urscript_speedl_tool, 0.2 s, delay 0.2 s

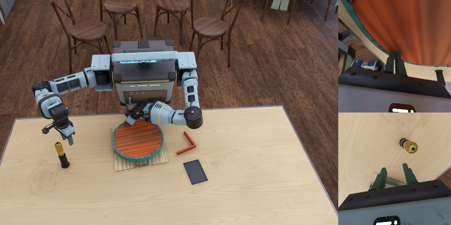R -492 1248 1008, 0 100 1, -77 0 64, 44. L -228 1403 1277, -49 85 22, -37 3 -93, 6. Base. Camera 1495, 2 71 70, 100 -3 0

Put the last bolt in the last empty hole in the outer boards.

speedl(in_tool([0.000, 0.000, 0.000, 0.00, 0.00, 0.00]), a=5) # right
rq_move(152) # right
speedl(in_tool([-0.008, 0.006, 0.004, 0.00, 0.00, 0.00]), a=5) # left
rq_move(255) # left
set_base([0.000, 0.000, 0.00])
